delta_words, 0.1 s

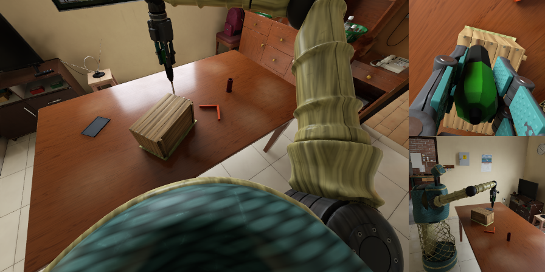R -173 323 668, -1 100 1, 85 1 -53, 31. Base. Head -17 54. Camera 678, 0 81 59, 100 0 0

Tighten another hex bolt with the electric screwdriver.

R right 1 down 2 tipaway 0 close 10 B500500500
